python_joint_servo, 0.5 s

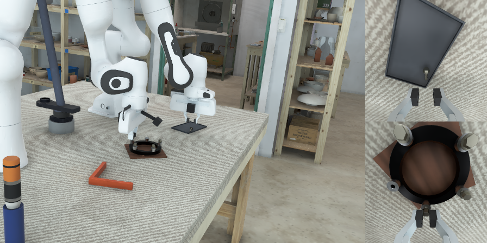R joints 55 17 -3 149 3 14 41, 333 -21 55, 0 0 -100, 14 -99 0, 10. L joints -111 -24 130 151 57 22 65, 449 304 55, 0 0 -100, 99 14 0, 22. Camera 952 -1217 528, -32 90 -29, 93 36 9
right.servo_j([0.954, 0.295, -0.050, 2.594, 0.046, 0.249, 0.721])
right.gripper.move(0.010)
left.servo_j([-1.932, -0.426, 2.274, 2.643, 1.000, 0.385, 1.131])
left.gripper.move(0.022)

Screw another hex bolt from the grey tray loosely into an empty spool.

right.servo_j([1.026, 0.301, -0.109, 2.591, 0.112, 0.255, 0.991])
right.gripper.move(0.025)
